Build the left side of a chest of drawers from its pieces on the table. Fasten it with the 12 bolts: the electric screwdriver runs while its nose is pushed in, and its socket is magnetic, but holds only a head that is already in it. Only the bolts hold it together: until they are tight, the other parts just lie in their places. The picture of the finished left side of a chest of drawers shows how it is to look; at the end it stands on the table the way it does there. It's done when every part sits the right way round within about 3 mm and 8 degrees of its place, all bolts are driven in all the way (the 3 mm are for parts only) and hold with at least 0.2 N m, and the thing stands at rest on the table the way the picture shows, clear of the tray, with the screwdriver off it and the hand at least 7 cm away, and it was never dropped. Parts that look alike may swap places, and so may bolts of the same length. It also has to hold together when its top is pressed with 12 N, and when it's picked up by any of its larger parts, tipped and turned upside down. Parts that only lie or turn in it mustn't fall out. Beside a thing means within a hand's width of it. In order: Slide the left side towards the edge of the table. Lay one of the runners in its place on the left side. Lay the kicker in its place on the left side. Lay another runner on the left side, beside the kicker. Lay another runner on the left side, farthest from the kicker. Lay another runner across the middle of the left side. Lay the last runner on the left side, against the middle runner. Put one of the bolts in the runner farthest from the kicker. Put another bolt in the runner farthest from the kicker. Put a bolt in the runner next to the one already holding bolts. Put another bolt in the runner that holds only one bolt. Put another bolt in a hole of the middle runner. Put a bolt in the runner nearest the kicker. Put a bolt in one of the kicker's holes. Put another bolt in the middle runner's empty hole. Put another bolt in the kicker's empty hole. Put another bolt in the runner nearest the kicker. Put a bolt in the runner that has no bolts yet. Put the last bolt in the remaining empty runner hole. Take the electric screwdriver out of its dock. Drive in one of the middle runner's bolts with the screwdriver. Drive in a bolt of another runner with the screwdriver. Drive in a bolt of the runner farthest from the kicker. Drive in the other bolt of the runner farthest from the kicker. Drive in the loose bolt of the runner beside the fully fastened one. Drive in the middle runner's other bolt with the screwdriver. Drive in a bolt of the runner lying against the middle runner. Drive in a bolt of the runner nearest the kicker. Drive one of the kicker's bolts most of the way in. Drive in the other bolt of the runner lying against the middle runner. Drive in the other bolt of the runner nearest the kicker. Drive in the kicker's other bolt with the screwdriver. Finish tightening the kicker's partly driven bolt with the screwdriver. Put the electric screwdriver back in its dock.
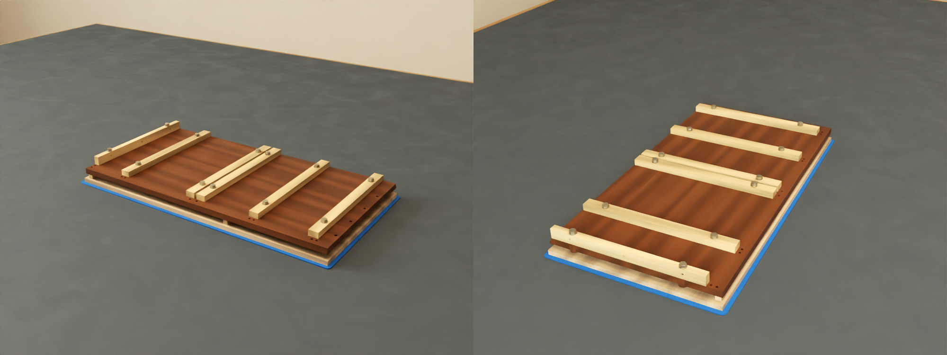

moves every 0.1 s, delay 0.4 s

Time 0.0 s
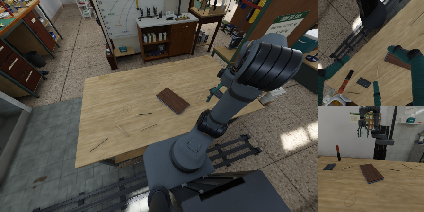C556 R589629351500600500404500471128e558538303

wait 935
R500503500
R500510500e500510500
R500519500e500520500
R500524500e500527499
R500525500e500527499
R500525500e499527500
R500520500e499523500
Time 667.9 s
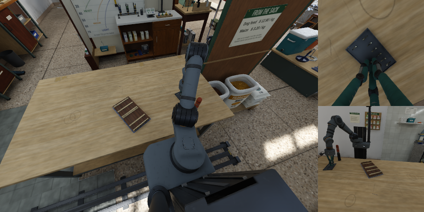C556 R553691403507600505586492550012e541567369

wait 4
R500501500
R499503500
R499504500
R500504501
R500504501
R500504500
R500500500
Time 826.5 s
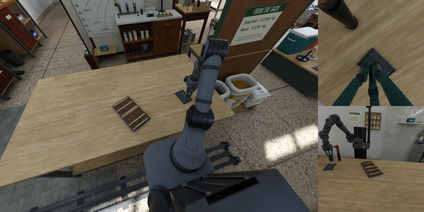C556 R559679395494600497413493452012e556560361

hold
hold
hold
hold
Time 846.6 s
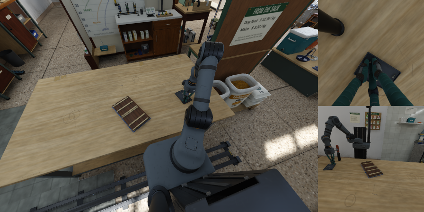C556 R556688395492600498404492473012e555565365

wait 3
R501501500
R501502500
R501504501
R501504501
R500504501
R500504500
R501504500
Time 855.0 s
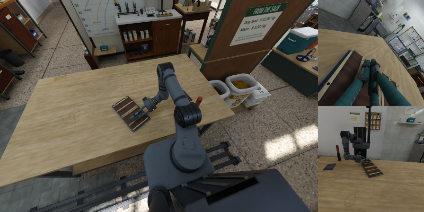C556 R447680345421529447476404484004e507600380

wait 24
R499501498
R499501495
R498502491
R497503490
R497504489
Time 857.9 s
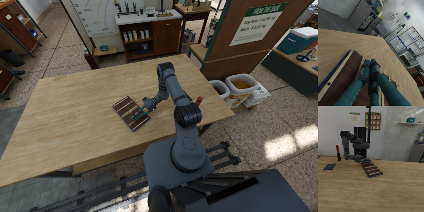C556 R447680344421529447476404484004e507600380

R497504490
R498504493
R499504496
hold
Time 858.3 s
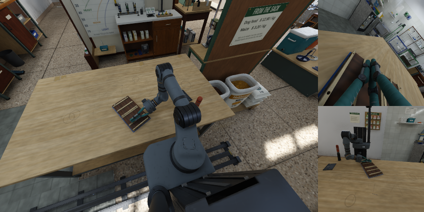C556 R446681340421529447476404484004e505601380

hold
hold
hold
hold
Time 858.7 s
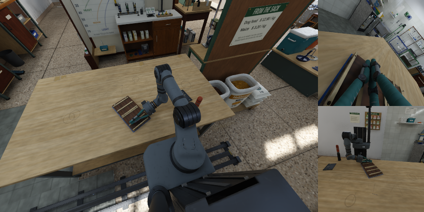C556 R446683338421529447476404484004e504602379

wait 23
R500500499
R500499499
hold
hold
hold
hold
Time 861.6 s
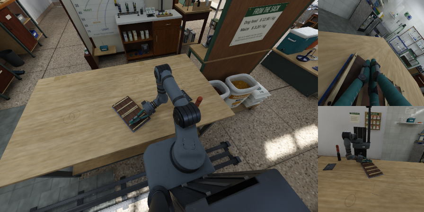C556 R446682338421529447476404483004e504602379

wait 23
R500501500
R500503500
R500505500
R500504500
hold
hold
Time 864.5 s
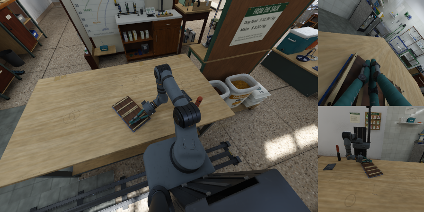C556 R446683338421529447476404483004e504602379

hold
hold
hold
hold
hold
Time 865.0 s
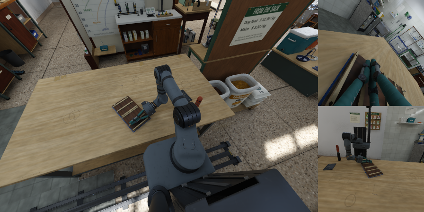C556 R446684338421529447476404483004e504603380

hold
hold
hold
hold
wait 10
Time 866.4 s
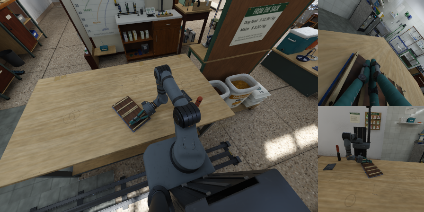C556 R446684338421529447476404483004e504603380

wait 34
R500500500500500500514
R500499500500500500503
R500499500500500500507
R500499500
R499499500500500500504
hold
hold
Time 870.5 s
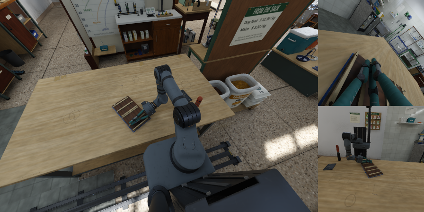C556 R446684338421529447476404483010e504603380

R500499500
R501498500
R503496501
R506494504500500500503
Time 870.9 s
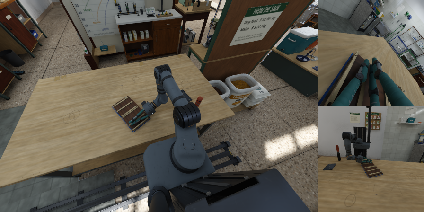C556 R445683338421529447476404483014e503603379

R508490505
R508486504500500500497
R515485507501500499500
R527486513502500497500
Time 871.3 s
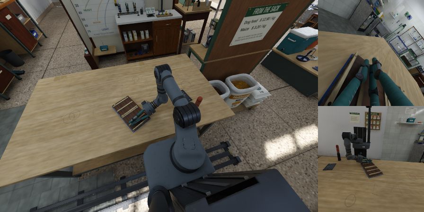C556 R446682338421529447476404483014e505601380

R537488519503500494500
R542492522505500491500
R544495523506500489500
R545497523507500488500
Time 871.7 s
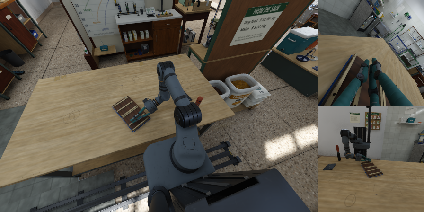C556 R454676342421532448474405482012e513593380

R546499523507500487500
R547501523507500486500
R546502524508500486500
R546502525508500486500
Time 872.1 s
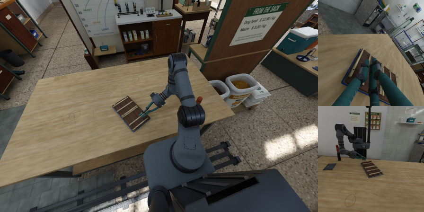C556 R470673351426546451462411475012e528580377

R545503524508500487500
R545503524508501487500
R544503524508501486500
R545503526508501486500
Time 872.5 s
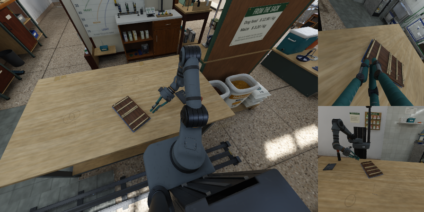C556 R490673360436564458445424466012e539569371

R546503526508500486500
R547502525508500486500
R547502525508501487500
R547502526508501487500
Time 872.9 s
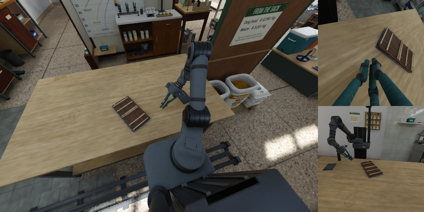C556 R512674372451581469430442459012e546563366

R547503525508501487500
R547504524508501487500
R548504523508501487500
R548503523508500487500
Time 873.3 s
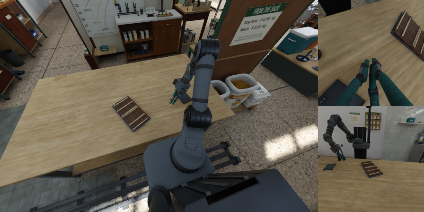C556 R532675383467592479420461454012e551560362

R546504523507500489500
R543505522506501491500
R535506518504501494500
R524507513
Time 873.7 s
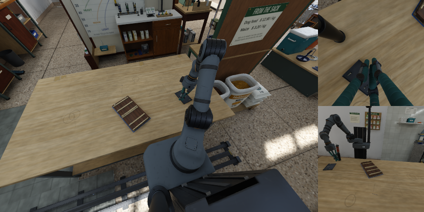C556 R553676392484598490414481452012e555560361

R513506508
R504503503501500499500
hold
hold
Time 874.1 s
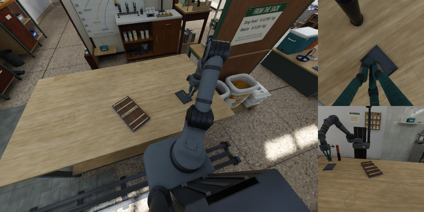C556 R567678399492600496412491452012e561564363

hold
hold
R500500500
hold
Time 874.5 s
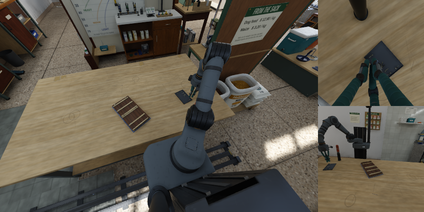C556 R569679400493600496412492452012e562564363

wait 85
R500501499500497500496
R500502497501492499500
R500504494502485498500
R500506490503479498500
R500508487503475498500
